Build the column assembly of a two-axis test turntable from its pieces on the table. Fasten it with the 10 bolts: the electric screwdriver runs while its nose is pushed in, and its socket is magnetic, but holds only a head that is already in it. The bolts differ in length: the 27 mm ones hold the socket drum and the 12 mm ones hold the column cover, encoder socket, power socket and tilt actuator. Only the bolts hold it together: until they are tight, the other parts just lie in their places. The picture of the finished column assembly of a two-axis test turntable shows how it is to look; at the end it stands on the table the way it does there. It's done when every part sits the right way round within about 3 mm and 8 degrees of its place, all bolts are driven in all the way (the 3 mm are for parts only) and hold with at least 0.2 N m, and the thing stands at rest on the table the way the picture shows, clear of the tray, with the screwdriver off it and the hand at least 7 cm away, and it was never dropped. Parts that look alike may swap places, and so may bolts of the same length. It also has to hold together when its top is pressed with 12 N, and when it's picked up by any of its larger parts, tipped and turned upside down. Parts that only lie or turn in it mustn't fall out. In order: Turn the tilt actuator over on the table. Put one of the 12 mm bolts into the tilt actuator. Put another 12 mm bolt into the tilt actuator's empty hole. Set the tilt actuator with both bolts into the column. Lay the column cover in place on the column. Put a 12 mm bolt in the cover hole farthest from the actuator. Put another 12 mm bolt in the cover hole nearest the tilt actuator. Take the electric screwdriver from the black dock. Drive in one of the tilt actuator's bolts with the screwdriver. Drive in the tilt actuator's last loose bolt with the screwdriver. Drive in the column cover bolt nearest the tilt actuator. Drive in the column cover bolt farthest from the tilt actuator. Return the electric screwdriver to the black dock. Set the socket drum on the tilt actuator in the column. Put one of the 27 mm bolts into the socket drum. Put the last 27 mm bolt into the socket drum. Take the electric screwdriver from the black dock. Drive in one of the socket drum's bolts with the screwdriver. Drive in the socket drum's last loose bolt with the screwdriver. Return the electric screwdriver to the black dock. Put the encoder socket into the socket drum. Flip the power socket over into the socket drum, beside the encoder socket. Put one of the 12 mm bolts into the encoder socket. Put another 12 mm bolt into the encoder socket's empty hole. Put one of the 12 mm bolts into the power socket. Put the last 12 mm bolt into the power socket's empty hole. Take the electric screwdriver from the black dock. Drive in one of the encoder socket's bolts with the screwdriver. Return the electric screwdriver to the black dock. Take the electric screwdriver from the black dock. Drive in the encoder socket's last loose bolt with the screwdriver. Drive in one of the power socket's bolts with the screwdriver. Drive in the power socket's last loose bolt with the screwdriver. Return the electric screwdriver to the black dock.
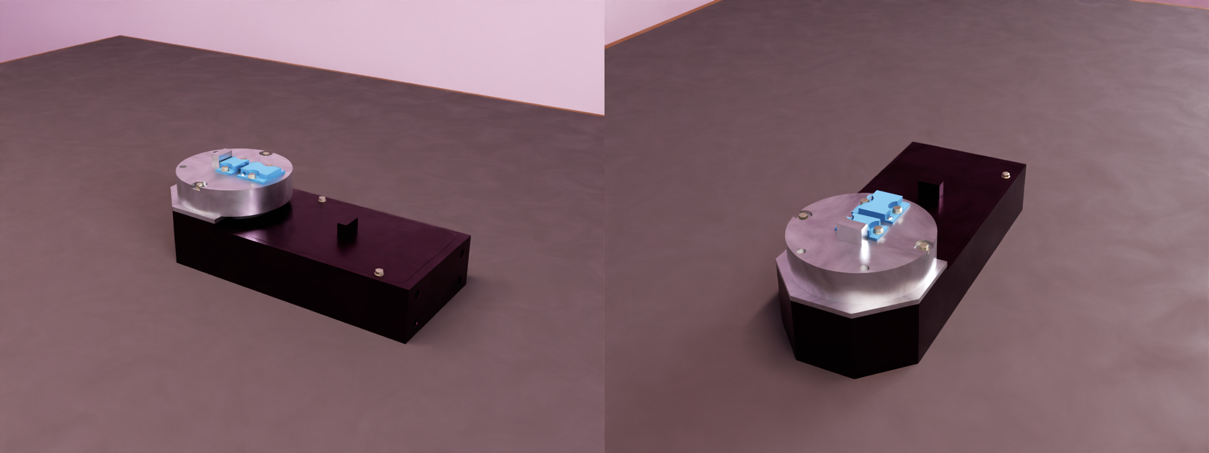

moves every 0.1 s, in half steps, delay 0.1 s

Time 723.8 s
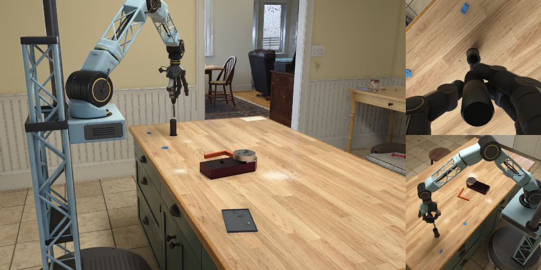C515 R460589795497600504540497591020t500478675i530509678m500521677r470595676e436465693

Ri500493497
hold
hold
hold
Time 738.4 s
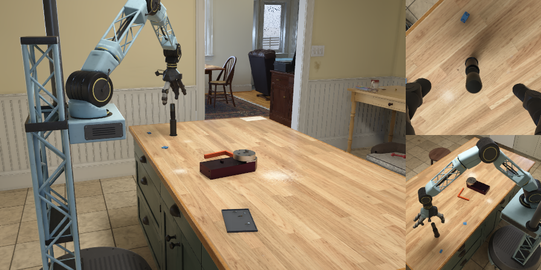C515 R454595797496600505537497593123t500424676i530624658m500570678r470624657e436467696

R459542506499494498500t500507500m500489500
R458546507499494498500t500507500m500489500
R456548508499494498500t500508500m500489500
R457552510498494497500t500509499m500488498
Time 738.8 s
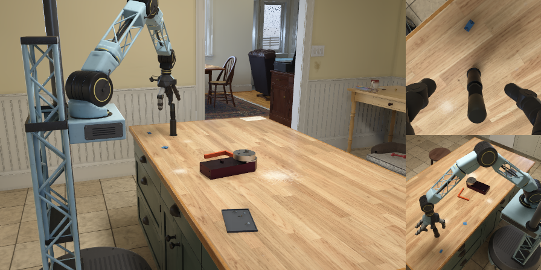C515 R445604799496600503533498594102t500431676i530624658m500557678r470624657e433471701

R458552507498494497500t500509499m500488493
R458550507499494498500t500509500m500488489
R457550510499494498500t500509500m500489485
R457548510499494498500t500510500m500490488
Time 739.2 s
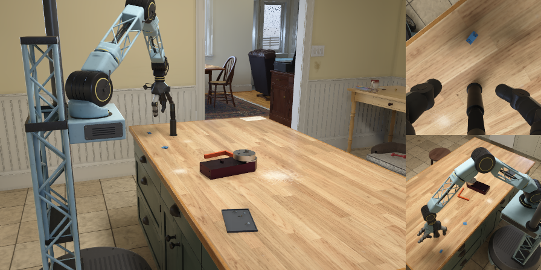C515 R436615801498600502528499596077t500441676i530624658m500542672r470624657e429476708

R454548509499492498500t500509498m500490493
R462544507499494498500t500510493m500490497
R466538507499494498500t500511488m500494499
R471532506501496497500t500511484m500495499
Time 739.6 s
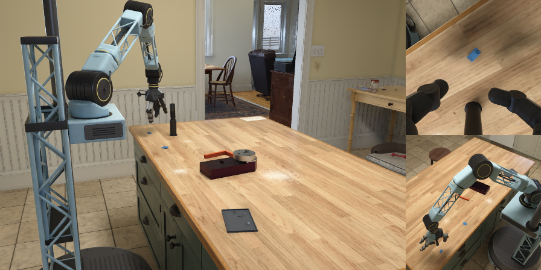C515 R427625803499600500524500597054t500452674i530624658m500529661r470624657e425482714

R474526504501496497500t500511488m500498500
R480522503t500510493
R487518501500498500500t500508497
R490510499t500506500
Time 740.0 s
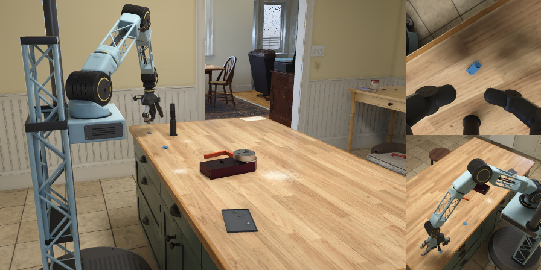C515 R422632804500600500521500598036t500466658i530624658m500525660r470624657e422485718

Rt500498503m500499500
Rt500501500i500499500m500495498r500498502
Rt500503498i500495504m500491496r500493506
R500500500t500505497i500492507m500490496r500493506
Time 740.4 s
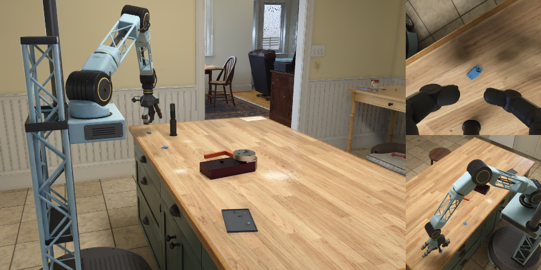C515 R420633804500600500521500598031t500469659i530623658m500524660r470624657e421486718

Rt500503500i500503497m500504502r500502498
Ri500509492m500507503
R500498500i500507494
Ri500505496
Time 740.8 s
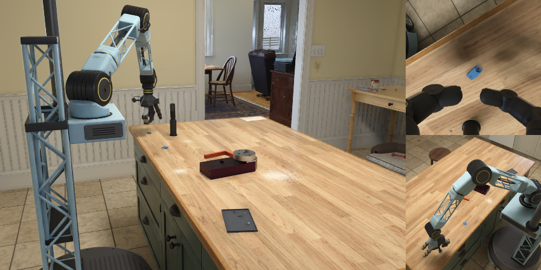C515 R420633804500600500521500598025t500473657i530620661m500521659r470622659e421486718

hold
hold
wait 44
R500500500500498500500
R500502500500492500500
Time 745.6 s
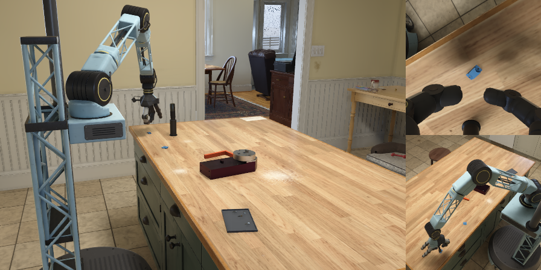C515 R420633804500600500521500598028t500473658i530624658m500524660r470625657e421486718

R500504500500486500500
R500508500500476500500
R498510501500466500500
R498514501500454500500
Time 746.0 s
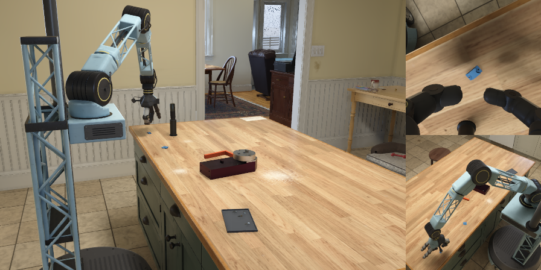C515 R420634804500600500510500599028t500473658i530624658m500524660r470625657e423487718

R498516501500446500500
R498518501500442500500
R497518502500442500500
R497516499500450500500
